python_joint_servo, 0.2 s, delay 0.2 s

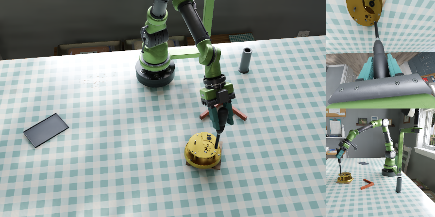R joints -24 12 -3 102 -12 36 -3, 481 172 993, 55 16 -82, -28 96 0, 39. Camera 1229 -98 1974, -64 7 -76, 11 99 0
arm.servo_j([-0.413, 0.209, -0.060, 1.786, -0.213, 0.620, -0.050])
arm.gripper.move(0.039)

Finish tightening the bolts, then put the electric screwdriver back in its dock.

arm.servo_j([-0.404, 0.233, -0.059, 1.798, -0.196, 0.575, -0.048])
arm.gripper.move(0.029)
